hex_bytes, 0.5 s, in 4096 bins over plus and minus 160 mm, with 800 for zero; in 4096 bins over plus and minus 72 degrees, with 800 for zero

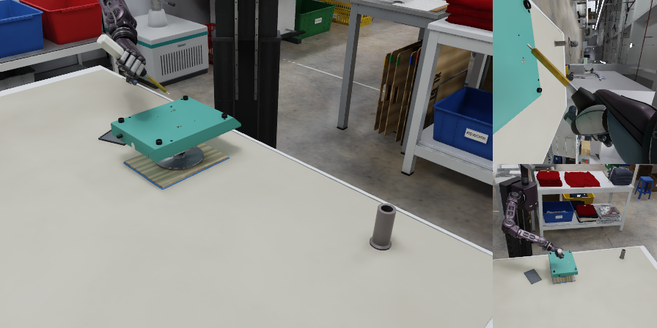R -298 446 1129, -31 66 -69, 82 -19 -55, 0, tips 29 53 86, 17 31 58, 5 29 58, -8 26 55, -18 25 53. Base. Camera 705, 0 51 86, 100 -1 0

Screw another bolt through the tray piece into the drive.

8A2C975B45A060D5C2FFF800800800800800800800800800800800800800800800800800800
